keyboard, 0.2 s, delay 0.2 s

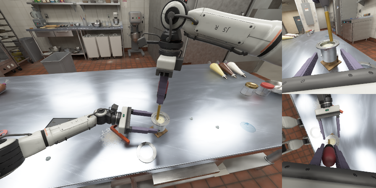R 79 267 329, -3 100 -4, 31 4 95, 36. L 63 439 340, 98 18 0, 0 0 -100, 86. Base. Head 0 37. Camera 502, 0 61 79, 100 0 0

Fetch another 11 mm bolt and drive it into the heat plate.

R> d1 f3 x10 L> d12 f3
